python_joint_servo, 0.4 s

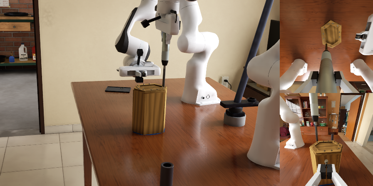R joints -72 30 75 152 81 63 22, 426 -133 221, 0 100 -1, 100 0 0, 2. L joints -16 -33 51 127 25 76 24, 379 34 407, 2 0 -100, 0 -100 0, 31. Camera 859 1436 626, -25 -92 -29, -97 25 3
right.servo_j([-1.254, 0.517, 1.309, 2.651, 1.406, 1.097, 0.380])
right.gripper.move(0.002)
left.servo_j([-0.279, -0.578, 0.895, 2.208, 0.444, 1.329, 0.425])
left.gripper.move(0.031)

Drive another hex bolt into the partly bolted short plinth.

right.gripper.move(0.003)
left.servo_j([-0.324, -0.505, 0.936, 2.065, 0.396, 1.396, 0.483])
left.gripper.move(0.022)
